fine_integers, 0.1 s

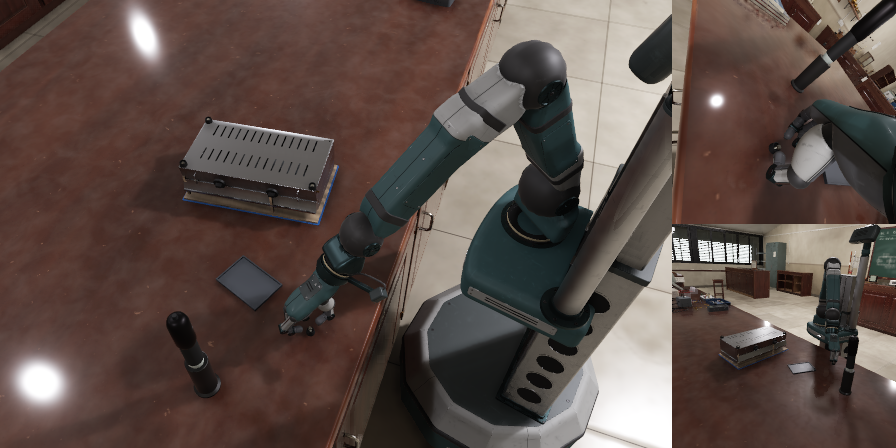R 334 451 12, 0 0 -100, 54 84 0, 14, tips 17 26 106, 17 67 107, 7 44 74. Base. Camera 13 847 944, 34 -53 -78, -84 -53 -1
33432,45104,1177,-8924,-30115,13,1411,1736,2629,10629,1723,6721,10743,662,4359,7374,0,0,0

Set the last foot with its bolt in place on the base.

33177,45253,-47,-8815,-30161,18,1430,1728,2612,10635,1716,6744,10749,661,4361,7387,-7,0,3
